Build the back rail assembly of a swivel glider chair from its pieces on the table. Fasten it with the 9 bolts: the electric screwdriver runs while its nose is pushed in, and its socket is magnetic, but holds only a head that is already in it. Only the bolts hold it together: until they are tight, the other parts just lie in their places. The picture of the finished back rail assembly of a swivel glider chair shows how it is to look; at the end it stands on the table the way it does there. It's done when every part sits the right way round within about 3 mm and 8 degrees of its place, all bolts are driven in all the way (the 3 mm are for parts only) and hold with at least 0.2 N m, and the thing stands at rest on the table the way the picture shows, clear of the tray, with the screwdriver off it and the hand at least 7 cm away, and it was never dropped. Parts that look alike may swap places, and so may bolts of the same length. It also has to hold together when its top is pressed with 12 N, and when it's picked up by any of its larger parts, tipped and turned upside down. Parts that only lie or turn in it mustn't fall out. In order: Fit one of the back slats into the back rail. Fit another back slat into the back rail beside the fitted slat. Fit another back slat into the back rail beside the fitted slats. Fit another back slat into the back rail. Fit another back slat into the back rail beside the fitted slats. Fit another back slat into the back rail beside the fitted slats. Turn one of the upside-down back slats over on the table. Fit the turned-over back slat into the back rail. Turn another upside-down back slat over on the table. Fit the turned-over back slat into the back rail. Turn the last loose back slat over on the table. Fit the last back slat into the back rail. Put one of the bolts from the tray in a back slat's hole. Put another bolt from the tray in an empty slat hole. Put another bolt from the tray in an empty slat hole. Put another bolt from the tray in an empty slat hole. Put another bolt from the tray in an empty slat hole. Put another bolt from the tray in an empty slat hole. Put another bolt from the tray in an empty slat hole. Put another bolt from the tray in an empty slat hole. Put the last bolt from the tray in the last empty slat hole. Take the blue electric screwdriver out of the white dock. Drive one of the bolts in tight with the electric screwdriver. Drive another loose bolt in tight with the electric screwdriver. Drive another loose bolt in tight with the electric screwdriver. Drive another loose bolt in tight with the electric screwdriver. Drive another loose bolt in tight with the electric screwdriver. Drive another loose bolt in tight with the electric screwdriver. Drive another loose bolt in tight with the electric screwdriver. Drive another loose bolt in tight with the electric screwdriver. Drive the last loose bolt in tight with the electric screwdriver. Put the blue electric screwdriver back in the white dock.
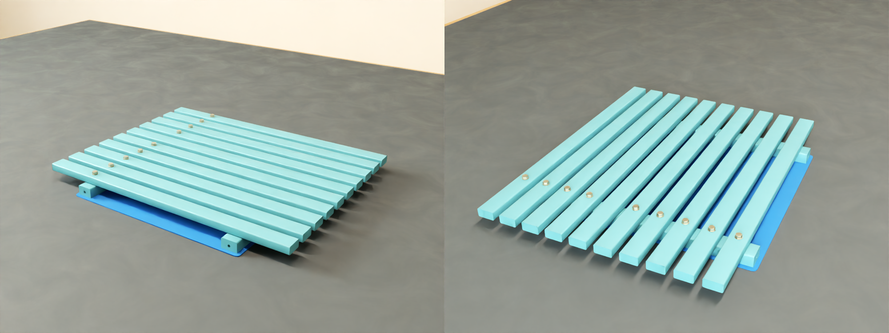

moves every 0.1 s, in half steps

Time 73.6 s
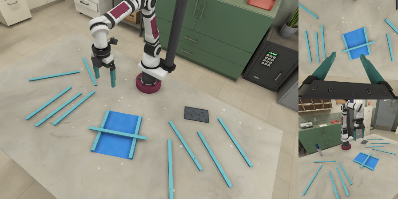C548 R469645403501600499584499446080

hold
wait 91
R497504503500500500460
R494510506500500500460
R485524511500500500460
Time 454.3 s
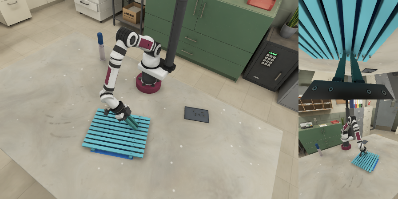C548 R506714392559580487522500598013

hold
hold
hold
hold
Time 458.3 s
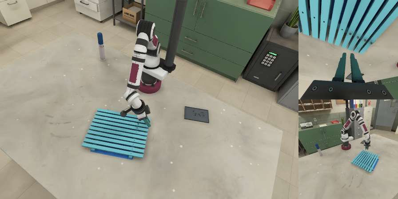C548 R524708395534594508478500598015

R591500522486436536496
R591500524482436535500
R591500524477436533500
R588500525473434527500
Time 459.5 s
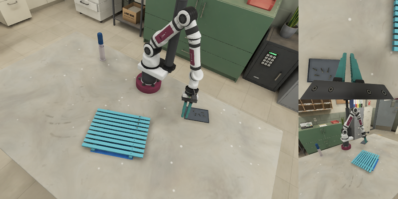C548 R571709409493592462401499515011

R542500520482468502500
R547500523481466500500
R551500524478464496500
R557500528475460495500
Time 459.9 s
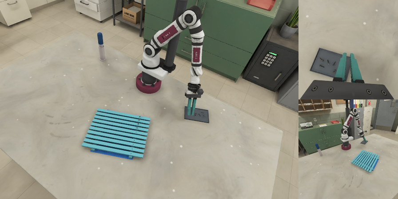C548 R581709413504585448400499491011

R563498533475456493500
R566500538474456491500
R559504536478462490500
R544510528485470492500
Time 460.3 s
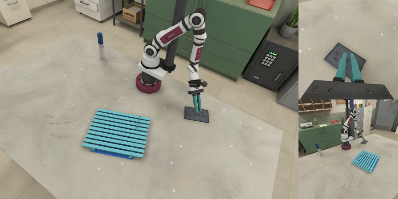C548 R594709421525574437408499461011

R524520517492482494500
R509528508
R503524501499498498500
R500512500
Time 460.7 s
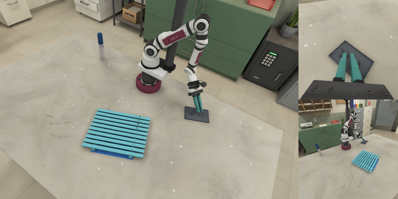C548 R598714423532570437411499454011

hold
hold
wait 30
R499502498
R501510496500496500500
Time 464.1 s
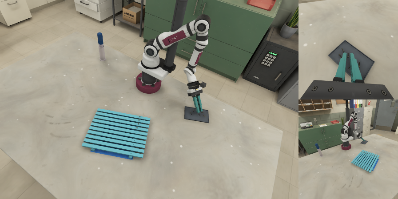C548 R598715423533570437411500454011

R503518495500494500500
R503516495
R501512496
R501510497
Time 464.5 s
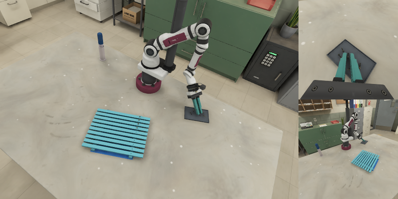C548 R598718422534570438413499452011

R502508499
R502506499
R500504500
R500504500500500500489
hold
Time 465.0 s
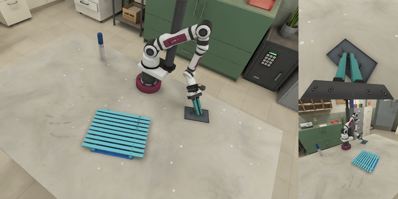C548 R598719421534570437412500452011

hold
hold
hold
hold
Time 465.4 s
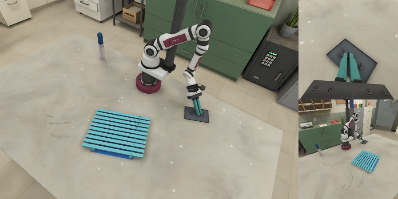C548 R598719422534570437412500452006

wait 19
R500496500
R500482500
R496466495503502501500
R489456491503506503500
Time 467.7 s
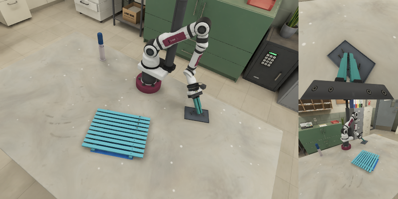C548 R598715421534571438412500452006

R474464483508516506500
R459480475515528508500
R444492469519538509500
R433496469524544509500
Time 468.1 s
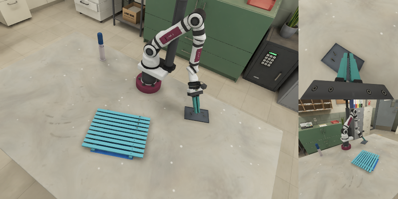C548 R590710417519578441405500469006

R434496470525544507500
R442496476525540505500
R449498478522538504500
R454500479520534502500
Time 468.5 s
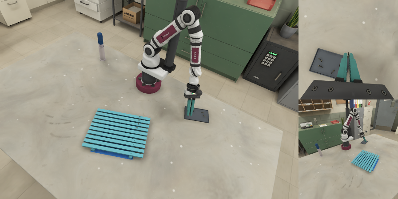C548 R577709412501589454400500498006

R454500479519532500500
R457498482516530499500
R459498484516530499500
R457498484518532498500
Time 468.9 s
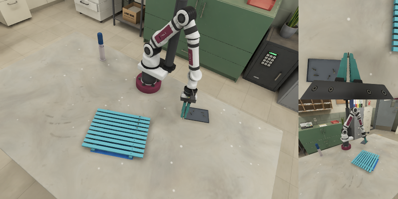C548 R568709408493594467402500521006

R452498481522534495500
R450498480523538493500
R438498477526546488500
R427498475529554485500
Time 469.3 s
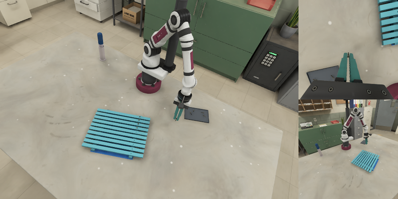C548 R556708404493599486412500548006

R422496472529560480500
R421494470528562476500
R419494469525562471500
R417494470521564468500
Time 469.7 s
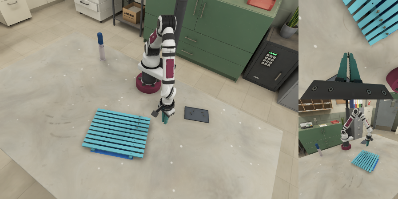C548 R540707397511599508443500582006

R415496470517564467500
R411496471514562466500
R407496473510560465500
R405496471506560467500
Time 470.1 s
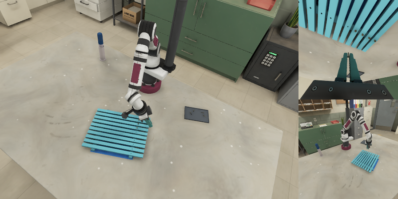C548 R521706391542591506487500599006

R417498476501552470500
R431502482499542475500
R452512488499530484500
R472524492500518492500
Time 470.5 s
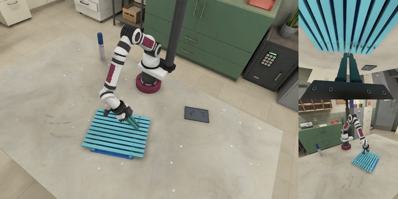C548 R506706386558581490519499598006

R489528497
R496524499500502500500
R498514501
R500506500
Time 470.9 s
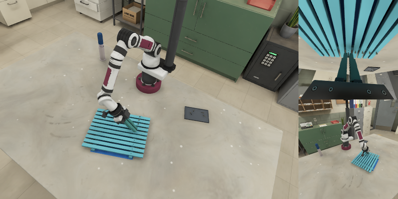C548 R505711386559580487522499598006

hold
hold
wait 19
R500502500
R500508500
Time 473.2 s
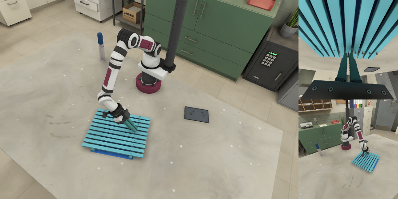C548 R505711386559580488522499598006

R500508500
R500504500
R498502501
R498502501
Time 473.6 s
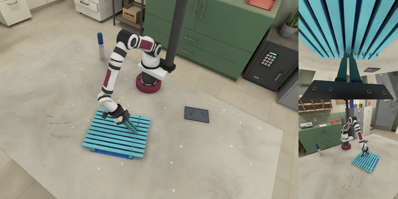C548 R505712386559580487522499598006

hold
R499502498
R501500497
R502500499
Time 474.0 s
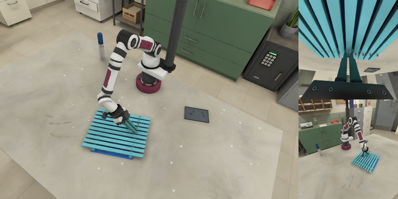C548 R505712385558580488522499598006

R501502502
hold
hold
R499502498
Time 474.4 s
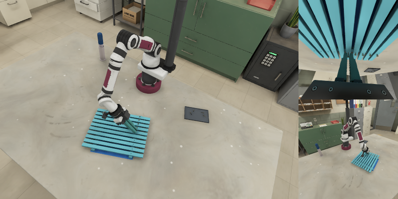C548 R505713386559580487522499598006

hold
R500502500
R500502500
R500504500
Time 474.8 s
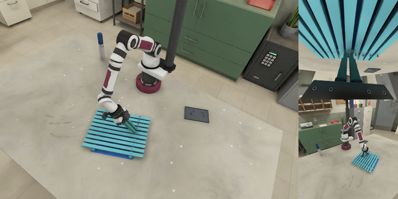C548 R505713385559580487522499598006

hold
R501502502
R501502502
R499502503
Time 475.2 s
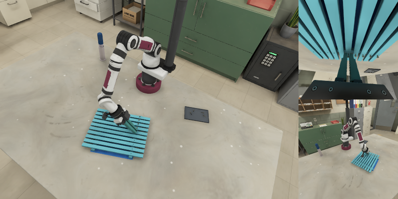C548 R505714386558580487522499598006

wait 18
R500500500500500500514
R500500500500500500507
hold
hold
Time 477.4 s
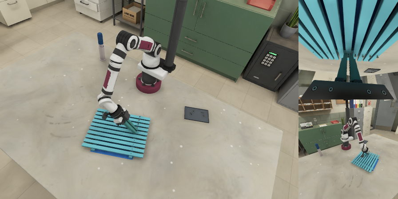C548 R505714386559580487522499598006

hold
hold
hold
hold
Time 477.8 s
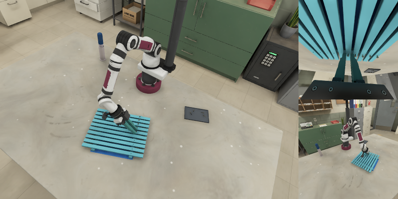C548 R505714386559580487522499598013

hold
hold
hold
hold
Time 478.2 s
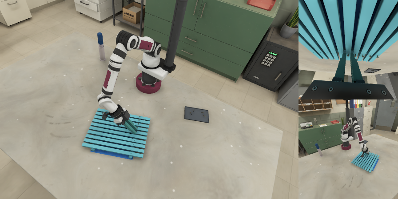C548 R505714386559580487522499598013

hold
hold
hold
hold
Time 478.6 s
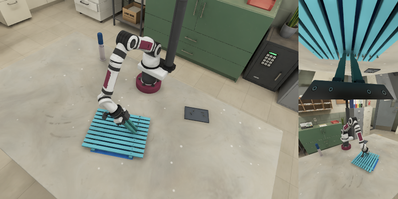C548 R505714386559580487522499598013

R498494501
R498482501
R501474502501498502500
R506470505501496504500
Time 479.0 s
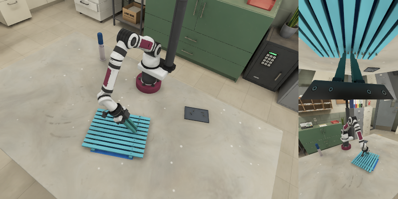C548 R505711386558580488521499598013

R521478506500492508500
R543492510503484516500
R564502516503476524500
R581504523503468530503
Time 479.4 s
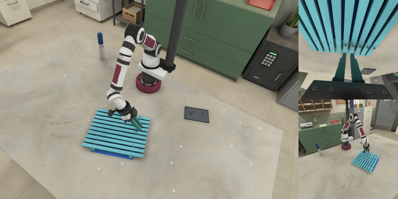C548 R513708388549587495510500599013

R586504527500464534500
R587502531499462536496
R588502533497462537500
R588502533493462538500
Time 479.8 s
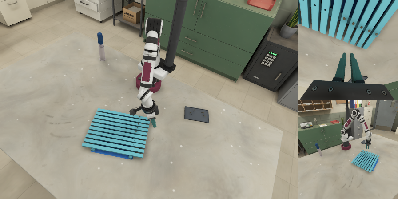C548 R532709395523597504483500599011

R588500533491462537500
R586500534488460535500
R580500534487462533500
R573498533484464530500
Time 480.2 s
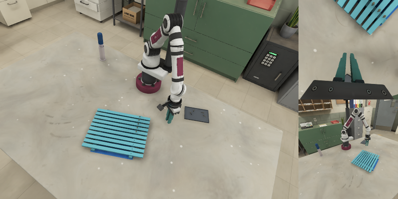C548 R550709402494600498455499590011

R576498535480462529500
R580500536478460530500
R583502539476460531500
R584502541473460527500
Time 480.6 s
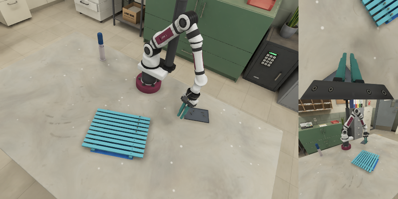C548 R567709410475594477431499573011

R585502543470460524500
R585502544469460522500
R581502544469462520500
R572500542471466515500
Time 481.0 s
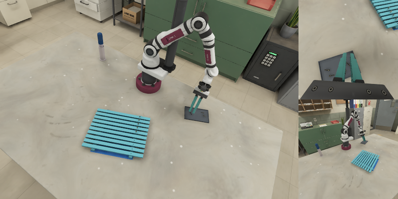C548 R584709420470580448413499550011

R557504534478474511500
R539514523485482507500
R521524512490490503500
R508528504
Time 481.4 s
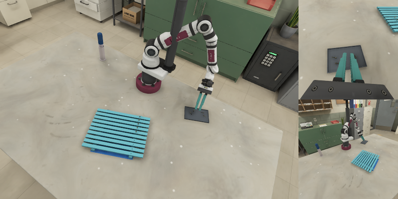C548 R593712425474570434407499537011

R502522499
hold
hold
hold
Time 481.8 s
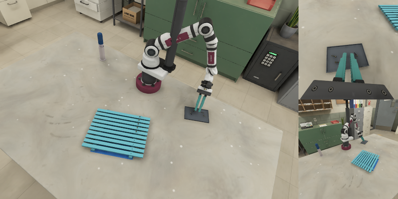C548 R594715425474570434407500536011

hold
hold
hold
hold
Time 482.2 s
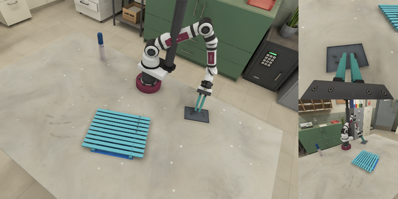C548 R593715425474570434407500536011

hold
hold
hold
hold
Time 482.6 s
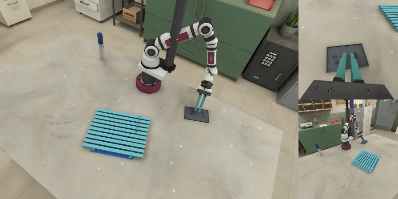C548 R593715425474570434407500536011

hold
hold
hold
hold
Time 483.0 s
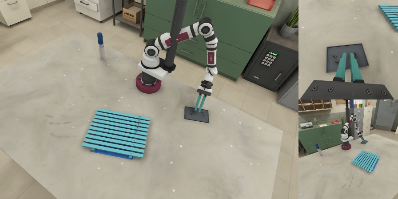C548 R593715425474570434407500536011

hold
hold
hold
hold
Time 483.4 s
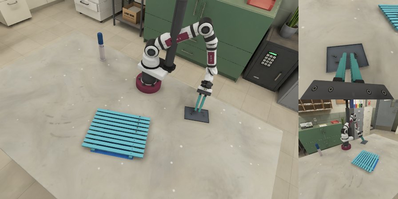C548 R593715425474570434407500536011

hold
hold
hold
hold
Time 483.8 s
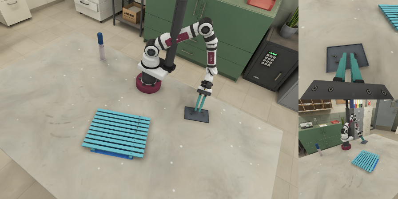C548 R593715425474570434407500536011

hold
hold
hold
hold
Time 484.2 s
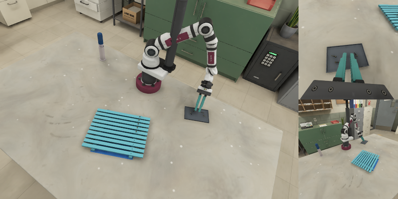C548 R593715425474570434407500536011

hold
hold
hold
hold
